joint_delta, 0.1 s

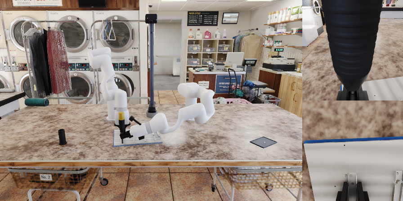R joints 109 -12 -93 155 -28 27 -146, 376 -209 34, 0 0 -100, -12 99 0, 11. L joints -19 93 72 104 -18 3 -80, 529 -178 65, 2 -95 -30, -100 -2 0, 10. Camera 1715 -6 627, -96 0 -27, 0 100 0

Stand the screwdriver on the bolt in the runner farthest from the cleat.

R500500500500500500500489 L501499498503501491502490
